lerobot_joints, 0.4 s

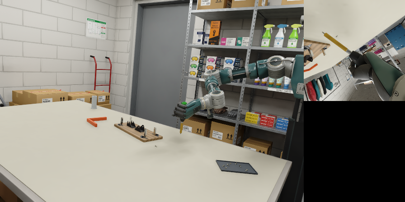R joints 34 71 -54 106 -5 -74 -20, 538 -509 194, 23 -97 2, 82 18 -55, 0, tips 35 64 103, 20 38 67, 6 37 67, -9 34 61, -22 33 59. Torso joints 700. Base. Camera 1483 64 420, -79 -58 -18, -60 79 9
{"j1.pos": 33.9, "j2.pos": 70.7, "j3.pos": -54.1, "j4.pos": 105.7, "j5.pos": -5.2, "j6.pos": -73.5, "j7.pos": -19.7, "grip.pos": 0, "thumb_x.pos": 34.9, "thumb_y.pos": 64.1, "thumb_z.pos": 102.5, "index_x.pos": 20.1, "index_y.pos": 38.1, "index_z.pos": 67.1, "middle_x.pos": 5.7, "middle_y.pos": 37.0, "middle_z.pos": 66.9, "ring_x.pos": -9.3, "ring_y.pos": 33.7, "ring_z.pos": 61.3, "little_x.pos": -22.3, "little_y.pos": 32.5, "little_z.pos": 58.5, "t1.pos": 700.1, "forward.pos": 0.0, "left.pos": 0.0, "turn_left.pos": 0.0}

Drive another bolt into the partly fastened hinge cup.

{"j1.pos": 30.9, "j2.pos": 74.5, "j3.pos": -52.1, "j4.pos": 98.7, "j5.pos": -12.7, "j6.pos": -74.6, "j7.pos": -5.6, "grip.pos": 0, "thumb_x.pos": 34.4, "thumb_y.pos": 65.4, "thumb_z.pos": 101.7, "index_x.pos": 20.1, "index_y.pos": 46.2, "index_z.pos": 55.2, "middle_x.pos": 5.2, "middle_y.pos": 44.7, "middle_z.pos": 60.7, "ring_x.pos": -11.2, "ring_y.pos": 44.7, "ring_z.pos": 56.2, "little_x.pos": -22.2, "little_y.pos": 39.6, "little_z.pos": 47.6, "t1.pos": 699.4, "forward.pos": 0.0, "left.pos": 0.0, "turn_left.pos": 0.0}
